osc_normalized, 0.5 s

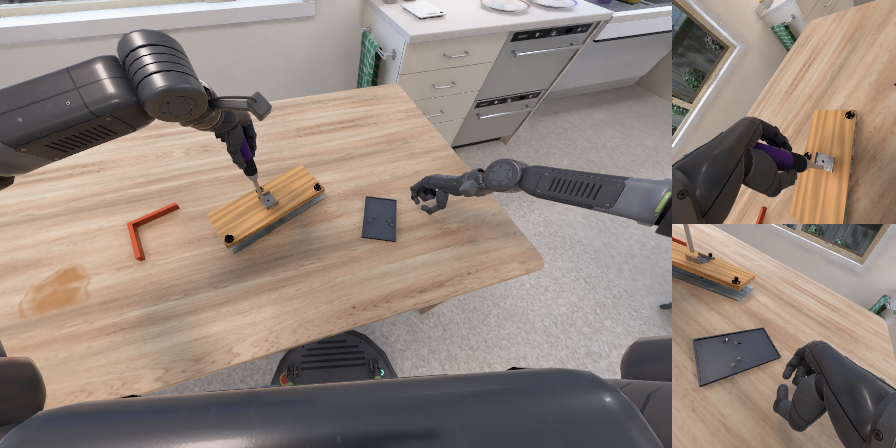R 482 -270 35, -13 28 -95, 87 49 2, 2, tips 17 35 106, 18 59 107, 6 43 74, -10 40 66, -22 39 60. L 501 167 224, -3 10 -99, -99 15 4, 23, tips 15 -26 124, 23 -65 125, 7 -64 125, -10 -43 56, -22 -42 51. Base. Head -3 53. Camera 107 -5 560, 53 -4 -84, -6 -100 0

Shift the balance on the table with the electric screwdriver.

[0.000, 0.000, 0.000, 0.000, 0.000, 0.000, 0.97, 0.000, 0.000, 0.000, 0.000, 0.000, 0.000, 0.000, 0.000, 0.000, 0.000, 0.000, 0.000, 0.000, 0.000, 0.000, -0.015, -0.014, 0.020, -0.001, 0.003, 0.306, 0.83, 0.000, 0.000, 0.000, 0.000, 0.000, 0.000, 0.000, 0.000, 0.000, 0.000, 0.000, 0.000, 0.000, 0.000, 0.000, 0.000, 0.000, 0.000, 0.000, 0.000]
